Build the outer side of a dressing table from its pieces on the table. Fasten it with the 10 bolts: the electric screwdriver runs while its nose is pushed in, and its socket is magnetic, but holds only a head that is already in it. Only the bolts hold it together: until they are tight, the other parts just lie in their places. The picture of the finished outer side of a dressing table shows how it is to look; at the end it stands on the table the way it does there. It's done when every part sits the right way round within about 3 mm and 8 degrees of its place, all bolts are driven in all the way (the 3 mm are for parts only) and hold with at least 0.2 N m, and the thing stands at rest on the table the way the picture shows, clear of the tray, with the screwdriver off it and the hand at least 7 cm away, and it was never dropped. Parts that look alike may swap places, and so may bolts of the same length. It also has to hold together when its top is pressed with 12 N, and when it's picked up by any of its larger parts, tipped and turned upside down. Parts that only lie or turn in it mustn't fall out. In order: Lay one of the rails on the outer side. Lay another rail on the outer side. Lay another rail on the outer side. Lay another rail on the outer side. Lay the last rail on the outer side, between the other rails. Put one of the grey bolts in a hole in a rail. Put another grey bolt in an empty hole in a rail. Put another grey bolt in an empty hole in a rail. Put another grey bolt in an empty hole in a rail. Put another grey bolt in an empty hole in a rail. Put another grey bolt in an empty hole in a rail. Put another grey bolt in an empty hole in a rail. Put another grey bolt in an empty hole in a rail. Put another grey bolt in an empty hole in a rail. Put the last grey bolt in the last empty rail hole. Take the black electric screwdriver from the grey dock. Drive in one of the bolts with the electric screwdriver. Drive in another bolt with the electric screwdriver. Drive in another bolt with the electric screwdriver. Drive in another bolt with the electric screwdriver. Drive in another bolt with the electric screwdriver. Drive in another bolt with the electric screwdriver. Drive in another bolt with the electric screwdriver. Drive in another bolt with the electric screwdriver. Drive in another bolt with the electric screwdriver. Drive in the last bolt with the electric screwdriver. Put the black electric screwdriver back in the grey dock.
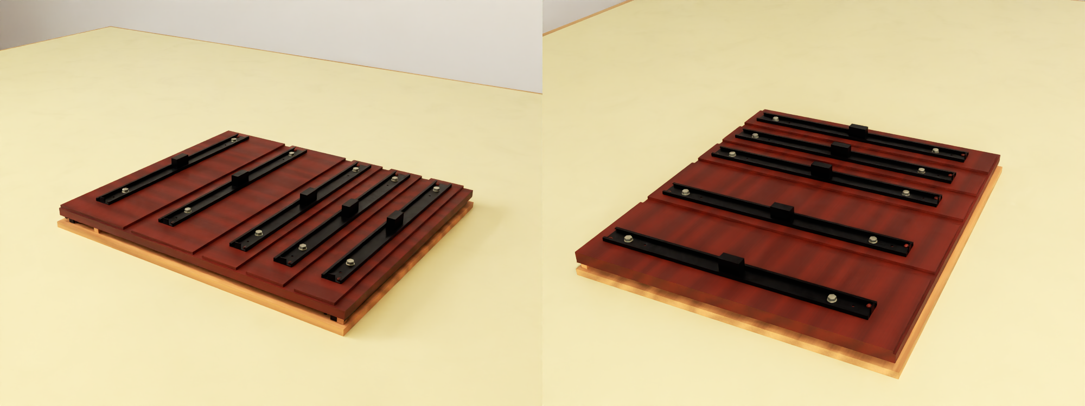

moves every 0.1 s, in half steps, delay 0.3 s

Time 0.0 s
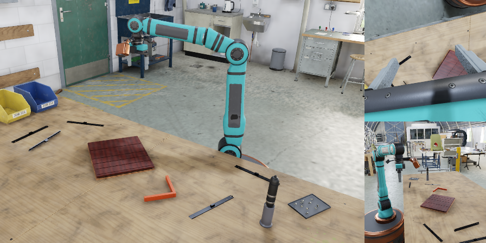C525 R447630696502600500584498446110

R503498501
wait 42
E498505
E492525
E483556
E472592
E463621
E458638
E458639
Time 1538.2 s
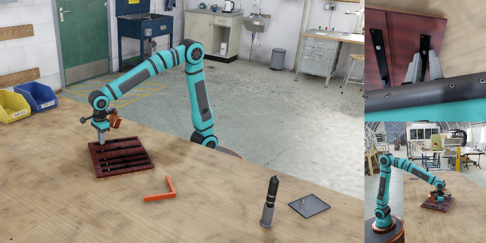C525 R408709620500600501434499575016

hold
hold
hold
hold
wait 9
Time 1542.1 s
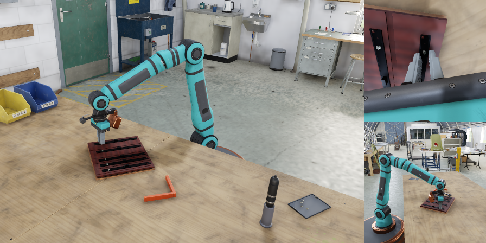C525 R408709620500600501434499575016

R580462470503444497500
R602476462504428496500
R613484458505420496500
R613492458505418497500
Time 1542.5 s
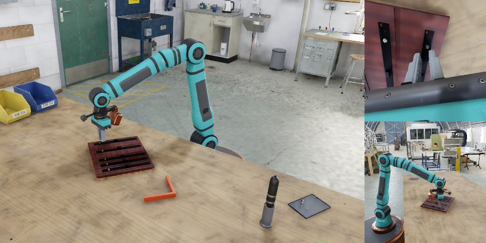C525 R410704619500600502428499570016

R612496461505418497500
R610498463506420498500
R611500463505420497500
R613500462504418498500
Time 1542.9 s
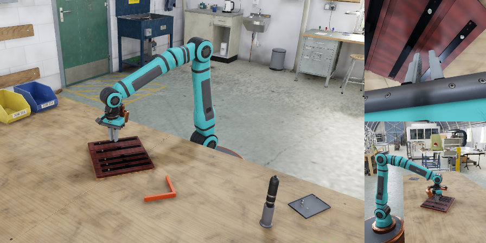C525 R428701612501600504405500532016

R613498462504418498500
R611494461504418501500
R609494460504420501500
R606498460504420502500
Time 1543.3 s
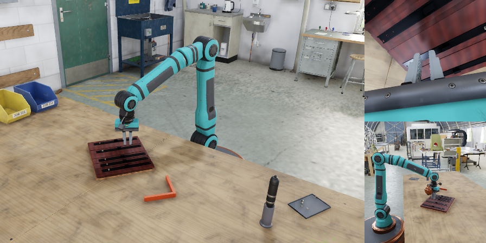C525 R446701605500600508401501485016

R607504462503420502500
R608504458503418502500
R612502457503418503500
R610498458501418504500
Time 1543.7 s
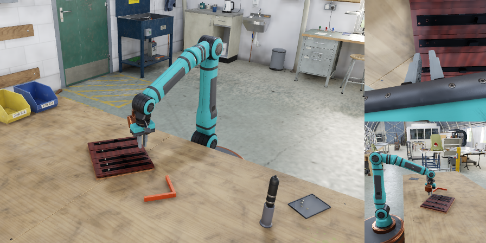C525 R465701599495599509420502441016

R608498462499420503500
R605498461499420503500
R606496458499420503500
R607498455499418504500
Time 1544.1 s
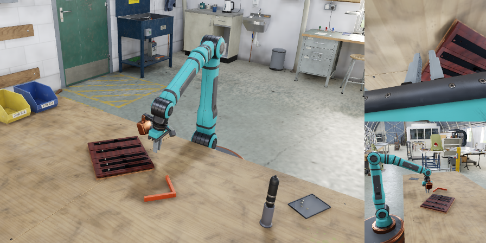C525 R483702592489599508457503410016

R608500454498418504500
R611500455498418504500
R612498457495420503500
R612496457495420503500
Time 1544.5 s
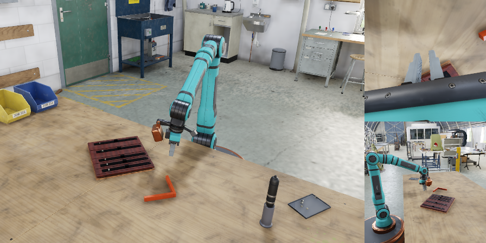C525 R500702584485599502503502400016

R612494456495420502500
R611494457495418502500
R612494459494418501500
R613494461493420502500
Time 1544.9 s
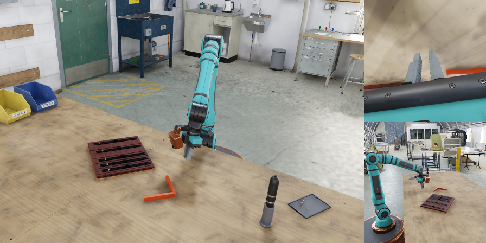C525 R517702578484598495544502410016

R615496460493420501500
R612498456493420500500
R611498454492418497500
R609498454492418496500
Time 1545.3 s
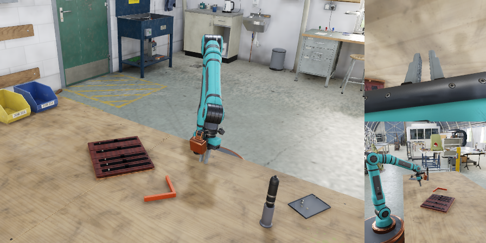C525 R538702569488598484584502446016

R609498456493418495500
R611496456492420497500
R612494456492420496500
R614494455493420495500
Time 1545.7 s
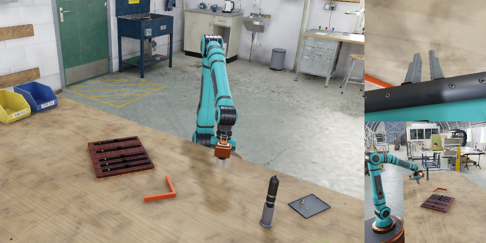C525 R557702562498597477600500491016

R613494453493418494500
R611494446494418493500
R608496444495418493500
R605498439496420492500
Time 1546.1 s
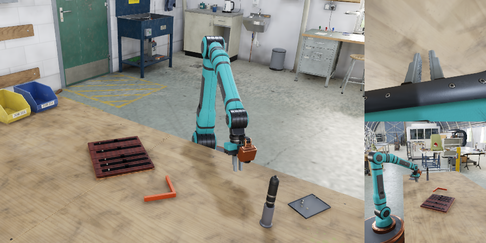C525 R576701554511596476592499538016

R606496435494420492500
R604494432495420491500
R600494431496418491500
R597498430497418490500
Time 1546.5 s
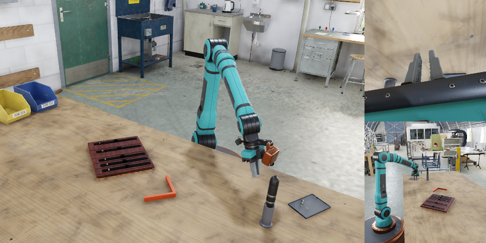C525 R592701547523595481568498573016

R594500430499418490500
R592500430500420490500
R590498428501420492500
R591500427500418492500
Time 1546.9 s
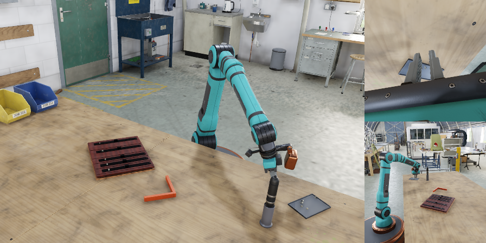C525 R612701534535594495521498598016

R587504424501420492500
R579514433502428492500
R568524446502440494500
R541530468502462497500
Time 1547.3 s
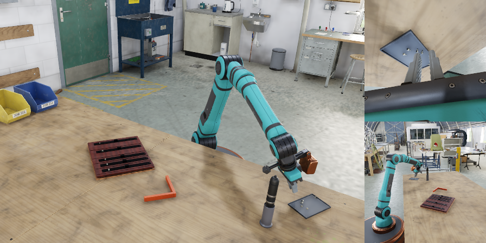C525 R628701522538592513473497596016

R517532485
R502524497
R499518502
R499512502
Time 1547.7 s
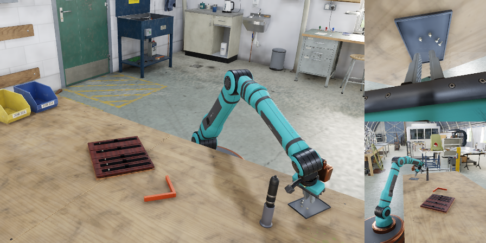C525 R640705512533590528439498579016

R499508502
hold
hold
hold
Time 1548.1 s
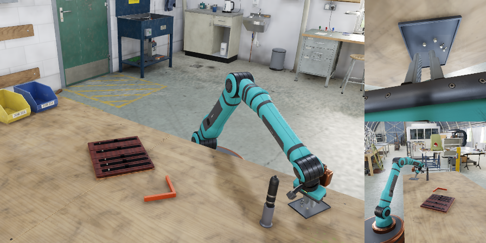C525 R640708511533590529438498578016

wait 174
R498498503496500502500
R496502502493500505503
R495504503491500508500
R496508502491500508497
R496510502490500510500
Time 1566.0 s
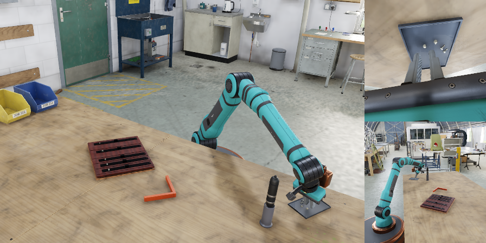C525 R640709511533590528438498578016

R494510501490500510500
R496510502
R495512503495502503500
R496510502
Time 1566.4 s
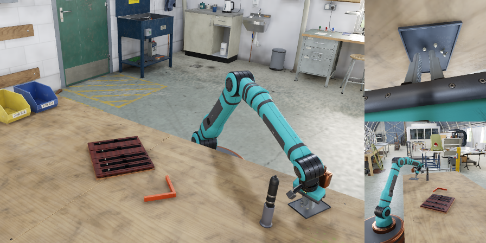C525 R639711511529593524438499578016

hold
R499498502500500500503
R500498503500500500497
R500498503500500500497
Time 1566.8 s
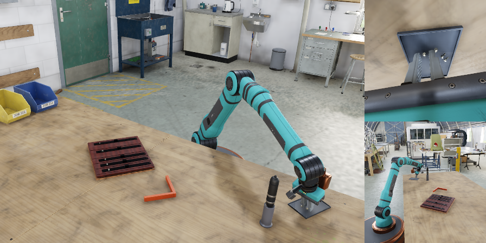C525 R638714511526594520438500579016

R500498503500500500497
R500498503500500500497
R500498503500500500497
R500498503500500500497
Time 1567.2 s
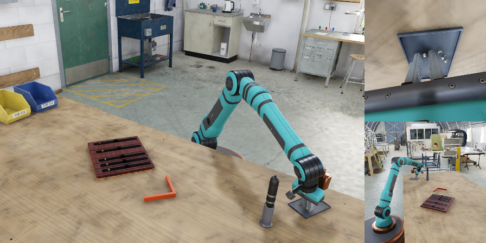C525 R638714511526594520438500579016

R499498502500500500497
hold
hold
hold
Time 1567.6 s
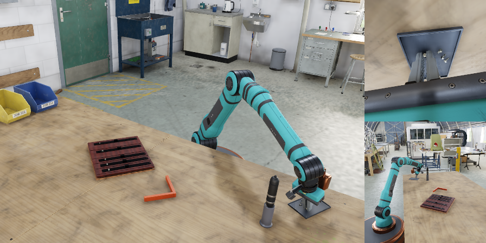C525 R638714511526594520439500579008

hold
hold
hold
hold
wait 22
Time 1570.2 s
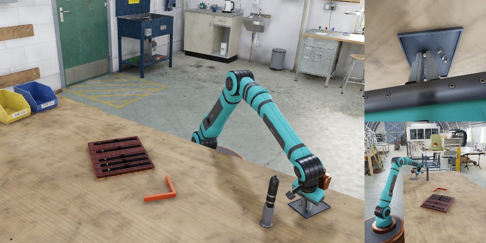C525 R638714511526594520438500579006

hold
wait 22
R501490506499506502500
R503480505498518503500
R510474507496538505500
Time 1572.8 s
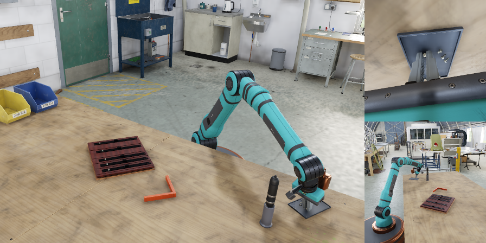C525 R638714511526594520439500579006

R515478506497560508500
R517488506496578509500
R517494507496586512500
R514496508498590512500
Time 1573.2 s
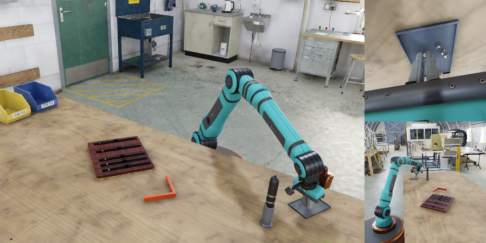C525 R639711511526595516449500586006

R515496508499590512500
R515496510501590512500
R514494509503590514500
R514496510506590513500
